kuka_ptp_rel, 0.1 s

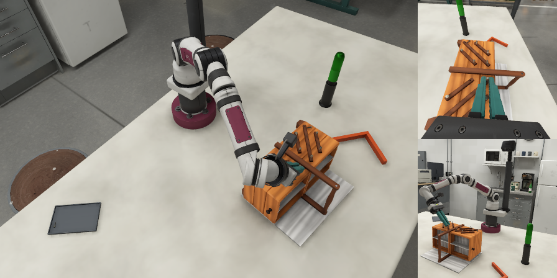R joints 32 57 56 7 109 23, 484 -106 183, 11 72 -69, 99 -15 0, 6. Camera 645 -603 921, -44 45 -78, 77 64 -6

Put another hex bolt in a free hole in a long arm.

PTP_REL {A1 0.05, A2 0.26, A3 -0.33, A4 -0.23, A5 0.52, A6 -0.03}
GRIP(3.3)
